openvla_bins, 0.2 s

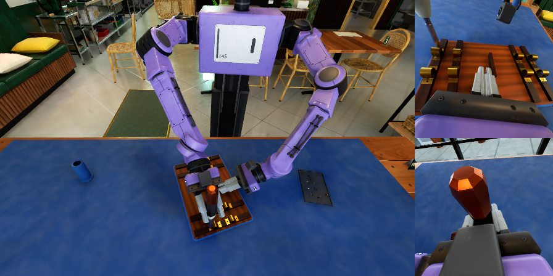R 16 210 521, 29 91 -28, -94 22 -26, 35. L 56 183 695, -88 43 19, -17 -67 73, 5. Base. Camera 634, 2 -74 -68

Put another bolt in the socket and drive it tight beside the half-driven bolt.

128 130 130 128 128 128 71 128 130 130 128 128 128 20 128 128 128
